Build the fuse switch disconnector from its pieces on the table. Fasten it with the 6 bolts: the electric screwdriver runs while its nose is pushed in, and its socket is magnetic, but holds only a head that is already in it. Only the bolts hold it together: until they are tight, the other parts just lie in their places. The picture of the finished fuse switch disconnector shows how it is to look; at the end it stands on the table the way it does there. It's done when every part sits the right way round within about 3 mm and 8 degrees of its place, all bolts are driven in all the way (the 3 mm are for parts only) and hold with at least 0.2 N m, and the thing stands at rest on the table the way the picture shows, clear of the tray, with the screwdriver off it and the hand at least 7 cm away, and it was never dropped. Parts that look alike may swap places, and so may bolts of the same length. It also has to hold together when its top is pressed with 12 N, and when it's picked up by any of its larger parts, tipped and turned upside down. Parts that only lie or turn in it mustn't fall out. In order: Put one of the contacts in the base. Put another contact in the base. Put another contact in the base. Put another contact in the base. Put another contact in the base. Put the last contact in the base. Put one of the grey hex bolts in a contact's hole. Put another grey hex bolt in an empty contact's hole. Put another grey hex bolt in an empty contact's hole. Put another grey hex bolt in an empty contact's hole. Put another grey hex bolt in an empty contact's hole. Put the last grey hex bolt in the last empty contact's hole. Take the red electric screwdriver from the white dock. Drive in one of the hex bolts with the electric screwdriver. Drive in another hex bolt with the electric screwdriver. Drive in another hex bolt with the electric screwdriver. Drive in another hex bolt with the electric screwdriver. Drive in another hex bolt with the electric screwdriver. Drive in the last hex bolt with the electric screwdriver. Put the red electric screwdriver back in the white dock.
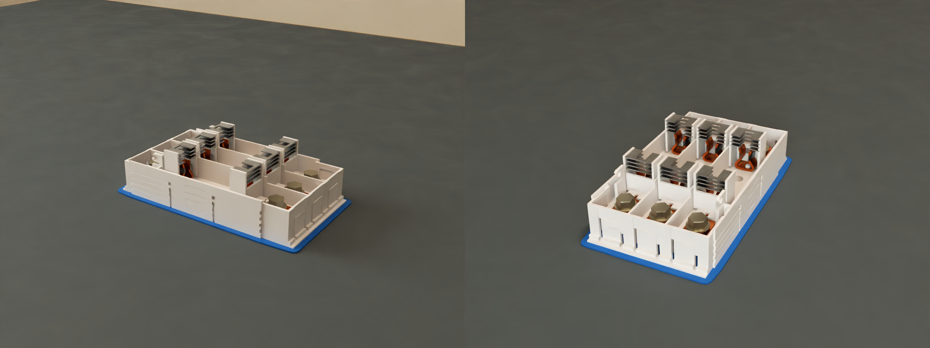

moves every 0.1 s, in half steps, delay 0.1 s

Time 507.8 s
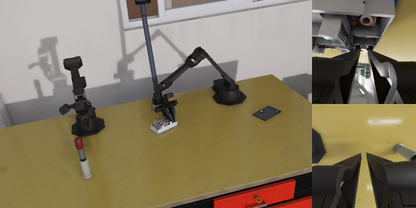C530 R384733614498600500529500404009 L494769670533568434585508551014

L500424484497498508500
L511410475499496510500
L536416458505492507500
L562436440512488504500
L592458425516484502500
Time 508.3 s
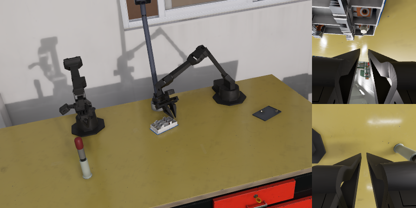C530 R384733614498600500529500404009 L497762666534569437585506552014

L612472418518480500500
L619478421520478503500
L622478427522480505500
L625480438521480507500
L628480444519480509500
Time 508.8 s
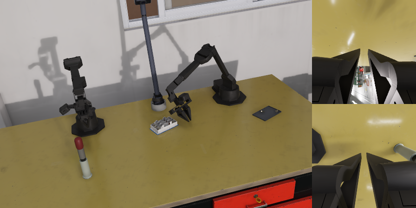C530 R384733614498600500529500404009 L520761651544577454577494563014

L632480451519480511500
L632482459519480511503
L635482467517480512500
L636484476516478514496
L639484484514478516500
